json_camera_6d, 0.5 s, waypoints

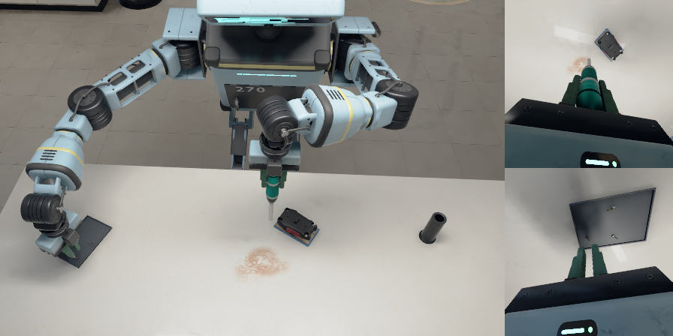R -495 226 1130, 0 63 78, 39 -72 58, 13. L 50 34 987, 0 64 77, 100 4 -4, 32. Base. Camera 1073, 0 -63 -78
{"right": {"position": [-0.495, 0.226, 1.130], "rotation": [-0.919, -0.306, 0.248, 0.394, -0.716, 0.577], "gripper": 0.013}, "left": {"position": [0.050, 0.034, 0.987], "rotation": [0.056, -0.766, 0.640, 0.998, 0.043, -0.035], "gripper": 0.032}, "base": [0.000, 0.000, 0.000]}

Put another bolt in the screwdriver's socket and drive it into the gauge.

{"right": {"position": [-0.492, 0.253, 1.162], "rotation": [-0.916, -0.312, 0.253, 0.402, -0.713, 0.574], "gripper": 0.013}, "left": {"position": [0.050, 0.033, 0.987], "rotation": [0.056, -0.766, 0.640, 0.998, 0.043, -0.035], "gripper": 0.000}, "base": [0.000, 0.000, 0.000]}
